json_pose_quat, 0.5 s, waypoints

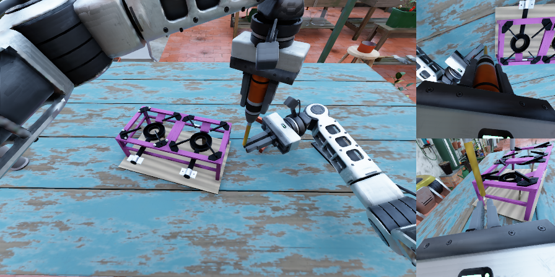R 407 -115 91, -34 91 -22, 94 35 0, 7. L 401 -98 245, 0 -1 -100, 53 85 0, 34. Base. Head 0 50. Camera 117 0 468, 64 0 -76, 0 -100 0
{"right": {"position": [0.407, -0.115, 0.091], "rotation": [0.513, -0.446, -0.641, -0.357], "gripper": 0.007}, "left": {"position": [0.401, -0.098, 0.245], "rotation": [0.001, 0.276, 0.961, -0.003], "gripper": 0.034}, "base": [0.000, 0.000, 0.000], "head": [-0.001, 0.871]}

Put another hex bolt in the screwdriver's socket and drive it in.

{"right": {"position": [0.422, -0.167, 0.087], "rotation": [0.390, -0.363, -0.760, -0.372], "gripper": 0.009}, "left": {"position": [0.406, -0.038, 0.280], "rotation": [0.001, 0.276, 0.961, -0.002], "gripper": 0.024}}
